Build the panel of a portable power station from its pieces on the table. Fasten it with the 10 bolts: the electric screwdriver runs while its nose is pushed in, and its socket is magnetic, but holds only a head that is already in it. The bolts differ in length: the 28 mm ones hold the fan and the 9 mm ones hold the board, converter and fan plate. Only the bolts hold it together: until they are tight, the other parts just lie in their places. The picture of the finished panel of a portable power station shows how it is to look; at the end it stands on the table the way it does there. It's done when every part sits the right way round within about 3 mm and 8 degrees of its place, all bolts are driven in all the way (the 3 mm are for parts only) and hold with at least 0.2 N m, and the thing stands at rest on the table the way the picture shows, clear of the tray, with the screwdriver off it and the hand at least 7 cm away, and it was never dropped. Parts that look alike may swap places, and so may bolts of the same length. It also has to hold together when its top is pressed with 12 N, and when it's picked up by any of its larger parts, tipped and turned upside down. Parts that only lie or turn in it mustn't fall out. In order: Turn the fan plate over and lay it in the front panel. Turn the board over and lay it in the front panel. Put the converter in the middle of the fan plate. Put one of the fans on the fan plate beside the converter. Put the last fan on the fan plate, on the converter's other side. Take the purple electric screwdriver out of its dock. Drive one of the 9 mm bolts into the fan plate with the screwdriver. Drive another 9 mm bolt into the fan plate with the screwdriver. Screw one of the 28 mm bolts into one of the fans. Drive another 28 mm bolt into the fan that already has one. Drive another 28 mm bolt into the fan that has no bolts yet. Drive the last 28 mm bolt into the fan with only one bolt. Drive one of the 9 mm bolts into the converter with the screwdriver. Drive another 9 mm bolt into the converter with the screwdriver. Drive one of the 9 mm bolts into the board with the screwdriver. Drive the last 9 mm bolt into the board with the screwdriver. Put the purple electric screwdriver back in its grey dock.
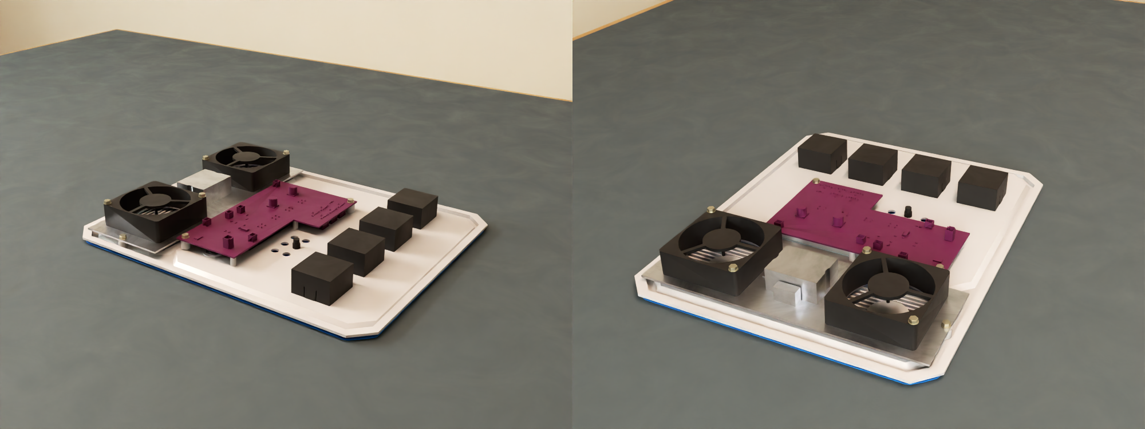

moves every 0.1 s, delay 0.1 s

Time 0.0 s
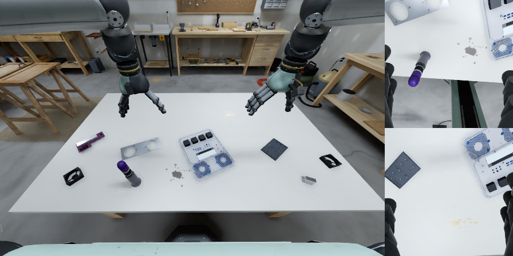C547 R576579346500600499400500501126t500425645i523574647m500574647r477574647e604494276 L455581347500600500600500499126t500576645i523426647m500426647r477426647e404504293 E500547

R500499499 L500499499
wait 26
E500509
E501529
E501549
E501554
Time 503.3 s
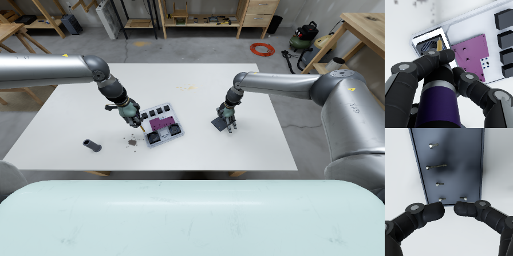C561 R551673364496600507568508427009t500486629i523597634m500513630r477600631e597562312 L431642342504600506502494600024t500510644i523497647m500468646r477509640e378536294 E500560

R502502509502464495500
R502502509502464494500
R502502509502464494500i500504497
R502502509501465494500 Li500501500
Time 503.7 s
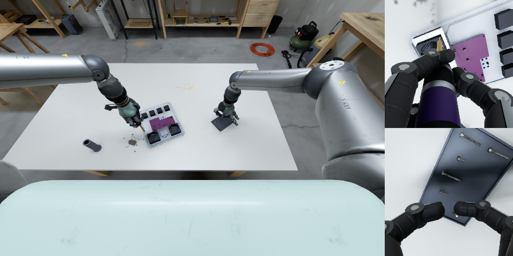C561 R551675368500600508596502473009t500486629i523597634m500513630r477600631e591559315 L431642342504600506502493600024t500510644i523497647m500468646r477509640e379536293 E500560

R502501508501469494500
R502501506500475495500i500504496
R502500505500480496500 Li500502499
R501500503500484497500i500504497
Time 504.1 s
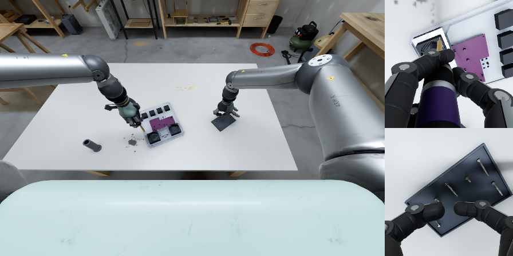C561 R552676372504599509599495514009t500486629i523599632m500513630r477600631e585557317 L431642342504600506502494600024t500510644i523497647m500468646r477509640e379536293 E500560

R502500501500489498500i500502498e497505500
R501499500500494499500i500503497 Li500501499
L501498499
R500499499
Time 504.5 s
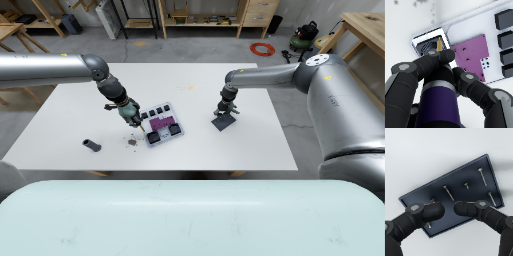C561 R552675372505599510597493525009t500486629i523602630m500513630r477600631e584557317 L431642342504600506502493600024t500510644i523497647m500468646r477509640e378536293 E500560

hold
Li500501500
hold
hold
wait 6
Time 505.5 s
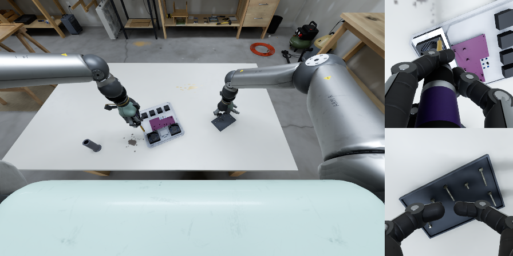C561 R552675372505599510597493524009t500486629i523602629m500513630r477600631e584558317 L431642342504600506502494600024t500510644i523497647m500468646r477509640e379536293 E500560

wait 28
R501502499 L502499499
R501507498 L504502499
R501515498501500501500 L504504499
R501521498 L502504499
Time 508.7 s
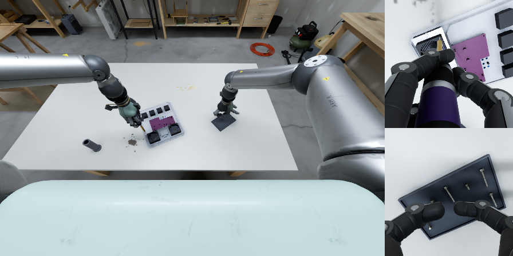C561 R552678372505599510597493524009t500486629i523603629m500513630r477600631e584560317 L432643342504600506502494600024t500510644i523497647m500468646r477509640e379537294 E500560

R502522498 L501503499
R502517499 L501501499
R501511499 L501500500
R500506498 L499499500
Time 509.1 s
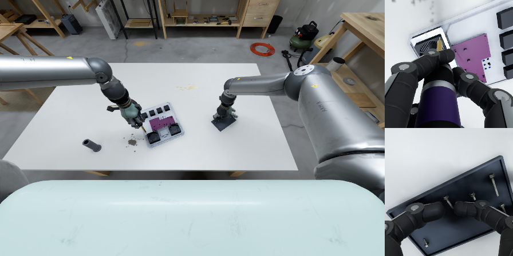C561 R553687372504599510597493524009t500486629i523603629m500513630r477600631e582566317 L432645342504600506502494600024t500510644i523497647m500468646r477509640e380538295 E500560

R500503498t500503500m500497500r500502498 L499498498
R501501499t500504500m500495500 L500498497
Rt500504501 L502499498
Rt500503501m500495500r500503497 L503499499
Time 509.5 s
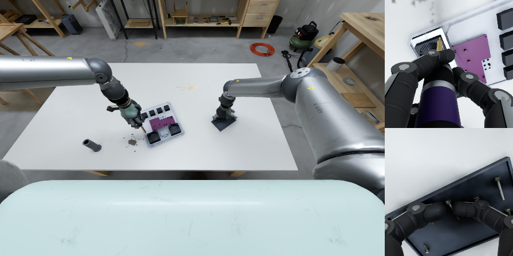C561 R553688372504599510597493524003t500489628i523603629m500510630r477599632e581566317 L432645342504600506502493600024t500510644i523497647m500468646r477509640e380538295 E500560

Rt500503501m500495500 L503498501
Rt500503501 L501498501
Rt500499501m500499500 L499499500
Rt500500499i500498502m500496497r500502498 L498499498
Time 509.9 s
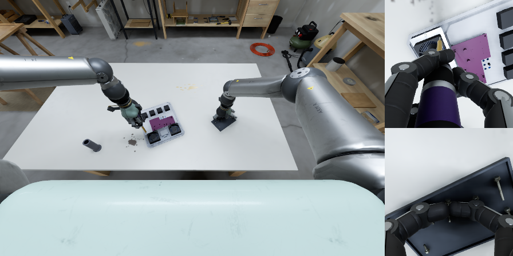C561 R552688372504599510597493524000t500492628i523603629m500507631r477599632e581566317 L432645343504600506502493600024t500510644i523497647m500468646r477509640e380538295 E500560

R502500499t500501499i500494505m500495497r500499500 L500498497
R502498499t500502499r500498501 L502499496
R502495499i500494505r500499501 L503499498
R501492499t500503499i500494505m500496498r500499501 L503499500
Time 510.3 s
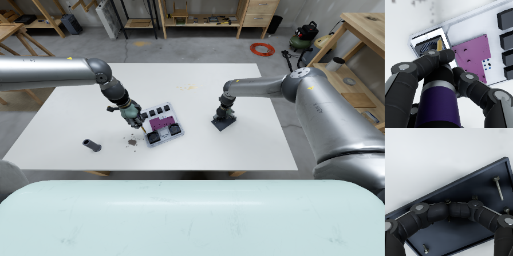C561 R553687372504599510597493524000t500491628i523597633m500506630r477595635e582566317 L432645342504600506502493600024t500510644i523497647m500469646r477509640e379538295 E500560

R500488499t500503498i500493505m500495497r500499501 L502499501
R500484499t500504498i500493505m500494497r500497502 L499499500
R500483500i500495504m500493496r500496503 L498499499
R500485500i500494504 L499499498
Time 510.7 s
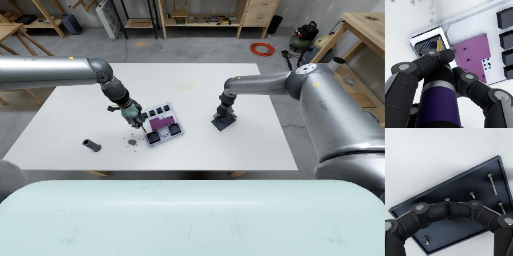C561 R553682372504599511597493524000t500492628i523590639m500506630r477593638e583561317 L432645342504600506502494600024t500510644i523497647m500468646r477509640e379538295 E500560

R501491499i500496502r500497502 L501500497
R501495499i500499501
Ri500499501
Rt500503499m500496498r500499501
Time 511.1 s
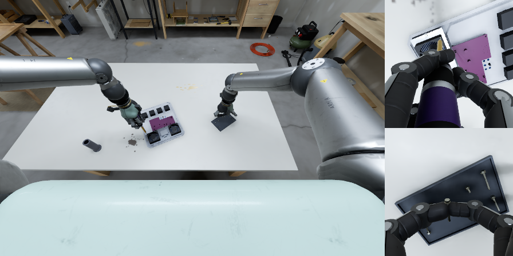C561 R553679372504599510597493524000t500492628i523587641m500505630r477589640e584560317 L432645342504600507502493600024t500510644i523497647m500469646r477509640e379538295 E500560

Ri500504497r500501499
Ri500507495r500502498
Rr500503498
Ri500507495r500500499
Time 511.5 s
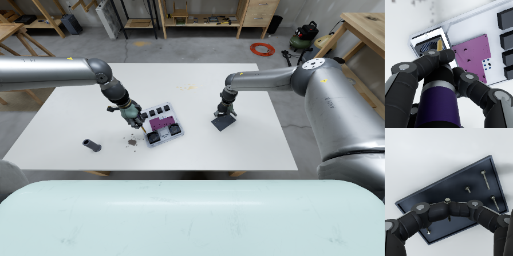C561 R553679372504599510597493524000t500492629i523588641m500506630r477590639e584560317 L432645342504600507502493600024t500510644i523497647m500469646r477509640e379538295 E500560

Rt500502498
Rr500499500
Rr500499501
hold
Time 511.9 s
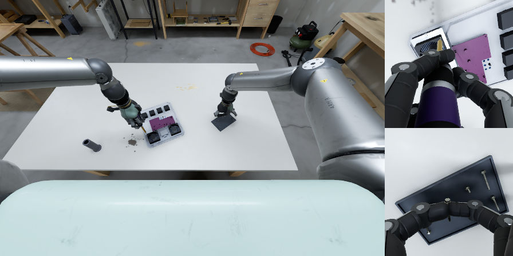C561 R553679372504599510597493524000t500492628i523592638m500505630r477589640e584560317 L432645342504600507502493600024t500510644i523497647m500469646r477509640e379538295 E500560

Rr500499501
Rt500503498
hold
hold
hold
hold
hold
hold
hold
hold
hold
Lr500500501
hold
hold
Lr500501499
hold
hold
hold
hold
hold
hold
Rm500497499
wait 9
R500497499 L501499499
R500493498500501500500 L501498499
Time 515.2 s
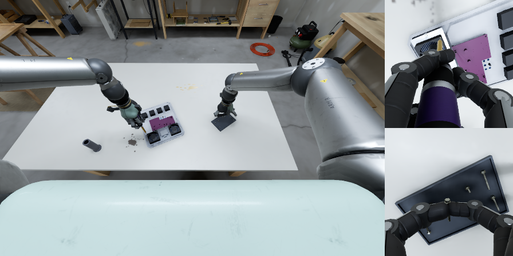C561 R553679372504599510597493524000t500492628i523592638m500505630r477589640e584560317 L432645342504600507502493600024t500510644i523497647m500469646r477509640e379538295 E500560

R500488497500505501500 L501497499
R500483495500512502500 L500497500
R501484493500520504500
R500490491500527505500 L502498498
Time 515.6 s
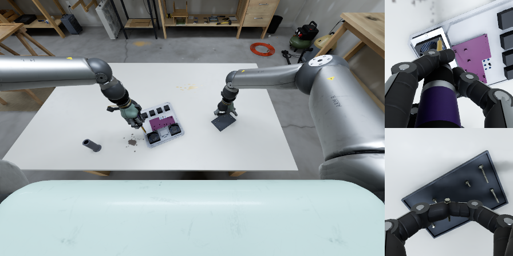C561 R552673371504599510599495511000t500492628i523592638m500505630r477589640e589557316 L432645342504600506502494600024t500510644i523497647m500469646r477509640e379538294 E500560

R500496489499532506500
R499498489499534506500 L501499500
R499498489499535506500
R500497489498535506500 L500498499
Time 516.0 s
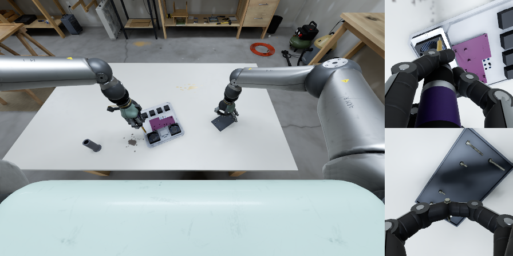C561 R551672367499600508593504464000t500492628i523592638m500505630r477589640e595560313 L432645342504600506502494600024t500510644i523497647m500469646r477509640e379538295 E500560

R499496490498536507500 L500498497
R499497489498535506500 L502498499
R499498489497535505500
R499498489496535506500 L499498500
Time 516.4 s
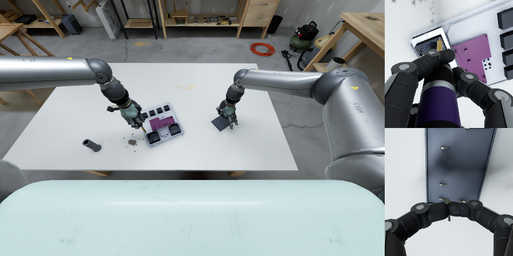C561 R551670363495600507560509421000t500492628i523592638m500505630r477589640e601564310 L432645342504600506502493600024t500510644i523497647m500469646r477509640e380538295 E500560

R499498489496535506500t500503497 L498499498
R499497488496535505500 L501499497
R498497489496535505500 Lr500501499
R499497489495535505500e507506494 L500498500
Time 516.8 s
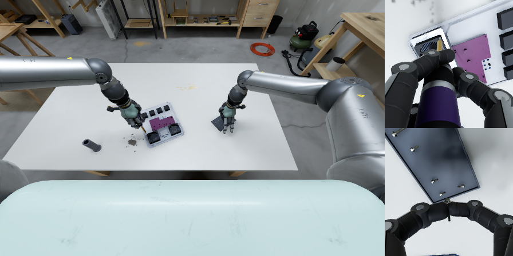C561 R550669358489599506504506400000t500492628i523592638m500505630r477589640e606568306 L432645342504600506502494600024t500510644i523497647m500469646r477509640e379538295 E500560

R499498489494534505500 L499498501
R498498489494535505500 L500498498r500501500
R498498489494535505500 L502499497
R499497489493534504500 L502498500
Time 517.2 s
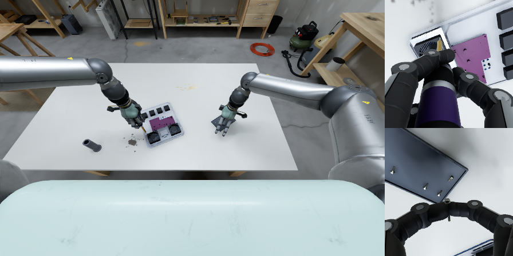C561 R549669354485599504458497409000t500492628i523592638m500505630r477589640e610572302 L432645342504600506502494600024t500510644i523497647m500469646r477509640e379538295 E500560

R500497489493534504500 L501498501
R498498489493535504500 L499499499
R499498490492534504500 L498499497
R498497489491534504500e505505494 L500499497
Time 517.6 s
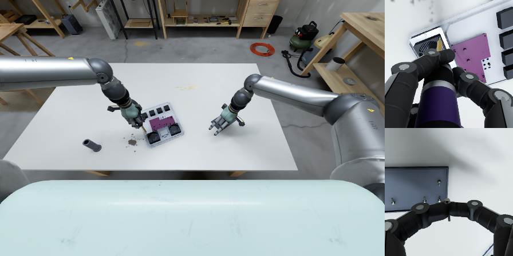C561 R548668350481598502419485443000t500492628i523592638m500505630r477589640e613575299 L432645342504600506502493600024t500510644i523497647m500469646r477509640e379538295 E500560

R498497489491534504500 L501499499
R499497490491535504500 L501500500
R499498490491535504500
R499498490490534503500
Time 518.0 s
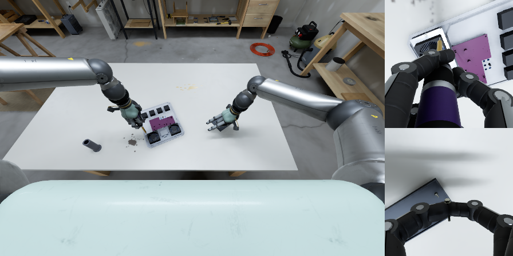C561 R547667345476597501403476494000t500492628i523592638m500505630r477589640e616578295 L432646342504600506502494600024t500510644i523497647m500469646r477509640e379539295 E500560

R499497489490533503500
R499497489490533503500 Lr500502499
R499498488489534503500e505504493
R499497489488534503500
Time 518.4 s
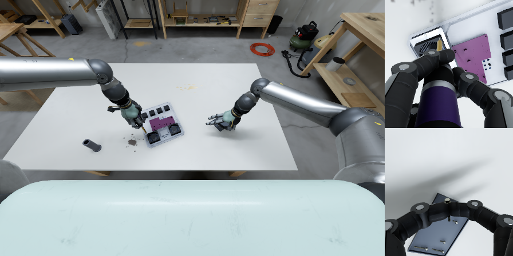C561 R546667341471596499415475546000t500492628i523592638m500505630r477589640e618580291 L432646342504600506502494600024t500510644i523497647m500469646r477509640e379538295 E500560

R499497490488534503500
R498498489488533504500
R497498490489533506500
R495498492490532509500
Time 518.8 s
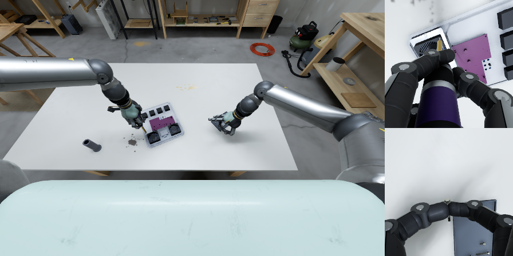C561 R545666337465594498450483585000t500492628i523592638m500505630r477589640e621583286 L432646342504600506502494600024t500510644i523497647m500469646r477509640e379539295 E500560

R493500493491531513500t500504497
R490501495493528517500
R488503498495524522500
R485505500498521526500e513511467
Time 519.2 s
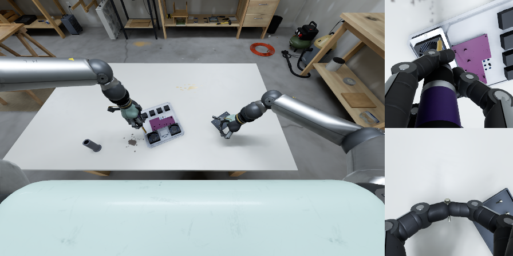C561 R541666335447585506495490599000t500492628i523592638m500505630r477589640e627588274 L432646342504600506502494600024t500510644i523497647m500469646r477509640e379539295 E500560

R484506502501517529500
R482507504503514532500
R482508505505512533500
R482508505505510533500
